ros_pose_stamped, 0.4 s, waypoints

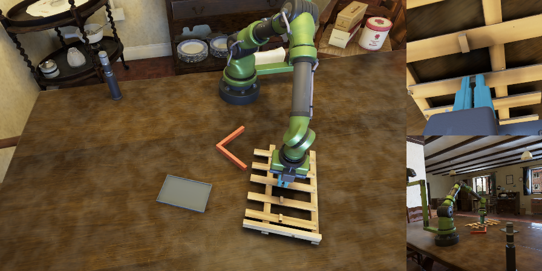R 466 27 794, -8 3 -100, -37 -93 0, 7. Camera 884 -242 1508, -66 6 -74, 14 99 -4
pose: {position: {x: 0.4663, y: 0.0272, z: 0.7937}, orientation: {x: -0.981, y: 0.190, z: 0.041, w: 0.008}}
gripper: {position: 0.0068}

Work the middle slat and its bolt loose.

pose: {position: {x: 0.4669, y: 0.0278, z: 0.7903}, orientation: {x: -0.981, y: 0.190, z: 0.040, w: 0.008}}
gripper: {position: 0.0000}
